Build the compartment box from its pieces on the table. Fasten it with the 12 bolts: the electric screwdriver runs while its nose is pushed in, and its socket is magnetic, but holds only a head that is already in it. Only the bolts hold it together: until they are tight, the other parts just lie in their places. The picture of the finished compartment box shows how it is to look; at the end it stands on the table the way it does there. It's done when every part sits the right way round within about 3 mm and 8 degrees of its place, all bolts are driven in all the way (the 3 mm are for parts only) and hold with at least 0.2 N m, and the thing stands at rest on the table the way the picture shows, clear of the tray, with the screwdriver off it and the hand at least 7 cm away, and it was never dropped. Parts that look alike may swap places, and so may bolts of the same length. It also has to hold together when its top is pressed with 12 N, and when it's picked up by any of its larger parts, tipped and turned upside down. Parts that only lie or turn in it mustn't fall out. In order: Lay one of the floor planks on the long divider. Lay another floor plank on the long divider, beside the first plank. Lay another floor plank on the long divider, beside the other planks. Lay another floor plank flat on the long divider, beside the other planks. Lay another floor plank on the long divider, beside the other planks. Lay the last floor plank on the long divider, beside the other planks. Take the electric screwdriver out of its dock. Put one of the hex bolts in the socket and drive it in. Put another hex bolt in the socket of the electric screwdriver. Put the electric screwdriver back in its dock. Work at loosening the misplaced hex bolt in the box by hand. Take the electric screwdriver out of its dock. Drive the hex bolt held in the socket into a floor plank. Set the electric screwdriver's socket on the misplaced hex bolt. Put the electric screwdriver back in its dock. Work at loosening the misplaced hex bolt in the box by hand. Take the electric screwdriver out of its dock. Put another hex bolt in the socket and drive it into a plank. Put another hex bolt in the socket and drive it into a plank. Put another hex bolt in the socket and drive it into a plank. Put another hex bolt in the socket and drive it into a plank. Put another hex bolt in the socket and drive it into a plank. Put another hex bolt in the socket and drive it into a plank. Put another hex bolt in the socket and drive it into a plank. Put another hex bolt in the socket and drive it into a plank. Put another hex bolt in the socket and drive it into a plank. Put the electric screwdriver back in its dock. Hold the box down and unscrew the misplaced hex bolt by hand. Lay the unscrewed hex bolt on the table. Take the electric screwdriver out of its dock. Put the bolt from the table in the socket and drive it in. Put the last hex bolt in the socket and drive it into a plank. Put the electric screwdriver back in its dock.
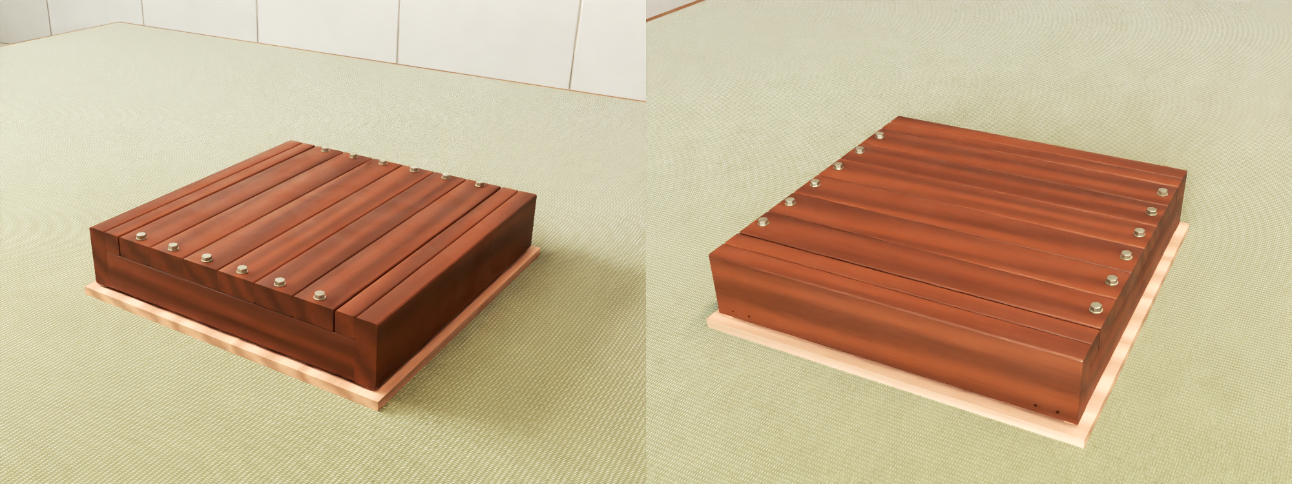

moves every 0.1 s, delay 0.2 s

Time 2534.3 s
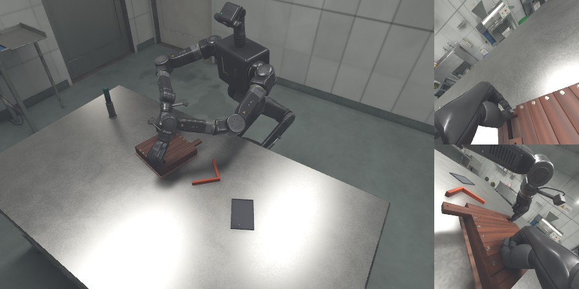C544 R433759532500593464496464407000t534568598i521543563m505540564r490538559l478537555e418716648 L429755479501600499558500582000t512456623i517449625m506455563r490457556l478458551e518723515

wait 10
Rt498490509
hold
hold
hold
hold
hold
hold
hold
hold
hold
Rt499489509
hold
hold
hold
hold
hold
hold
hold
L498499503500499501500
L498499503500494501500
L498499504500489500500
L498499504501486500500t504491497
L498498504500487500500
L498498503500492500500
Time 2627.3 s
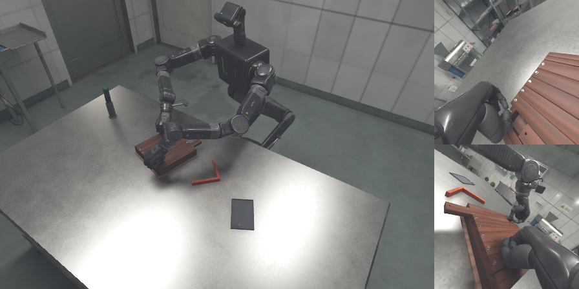C544 R433759532500593464496464407000t534568598i521543563m505540564r490538559l478537555e418716648 L426757479500600500594500535000t517462606i519446608m507456569r490460561l479460555e522723512

Lm500500497r500499498l500499498
Lm500500497
hold
Lm500499498r499499499l500499499
Li501507496
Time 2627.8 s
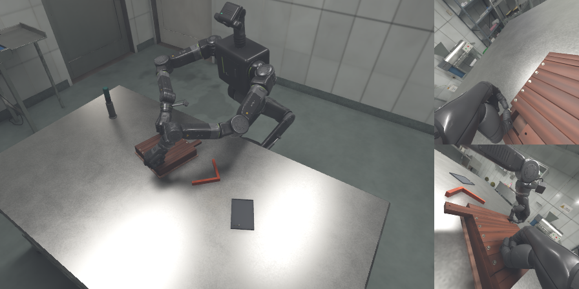C544 R433759532500593464496464407000t534568598i521543563m505540564r490538559l478537555e418716648 L426757479500600500594500535000t517462606i519446608m507456564r491459557l479459552e522723512

Lt502489493i502510493r499498499
Lt502488493i502511493
Lt502487493
Li501512492
hold
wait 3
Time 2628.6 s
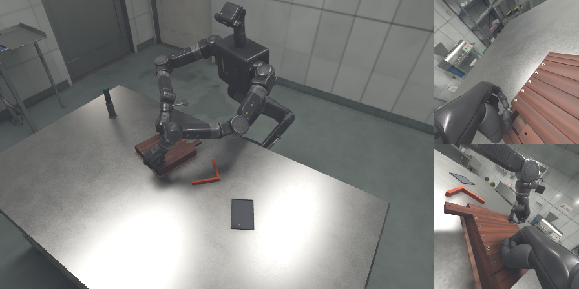C544 R433759532500593464496464407000t534568598i521543563m505540564r490538559l478537555e418716648 L426757479500600500594500535000t517462606i520446608m507455562r490457556l478458551e522723512

hold
L500500500500499500500
L500500500500494500500
L500500500500490500500
L500500500500488500500
L500500501500490500500t503487493
L500500501500494500500
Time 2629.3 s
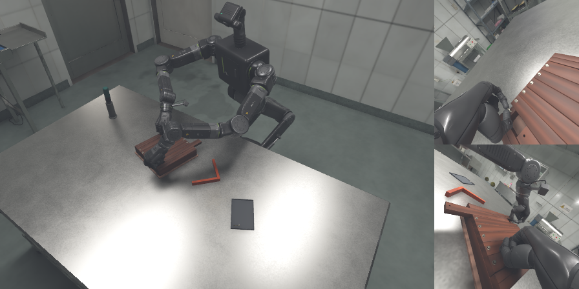C544 R433759532500593464495464407000t534568598i521543563m505540564r490538559l478537555e418716648 L426757479500600500590500544000t517462606i520447608m507455562r490457556l478458551e522723513

hold
hold
hold
hold
hold
